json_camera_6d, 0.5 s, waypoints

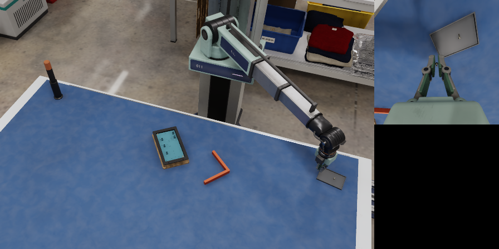R 587 188 1618, 10 59 80, 61 60 -51, 6. Base. Camera 1390, 1 -66 -75
{"arm": {"position": [0.587, 0.188, 1.618], "rotation": [0.784, -0.542, 0.303, 0.613, 0.601, -0.513], "gripper": 0.006}, "base": [0.000, 0.000, 0.000]}

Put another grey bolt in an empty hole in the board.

{"arm": {"position": [0.383, 0.169, 1.613], "rotation": [0.819, -0.554, -0.148, 0.367, 0.705, -0.607], "gripper": 0.006}, "base": [0.000, 0.000, 0.000]}
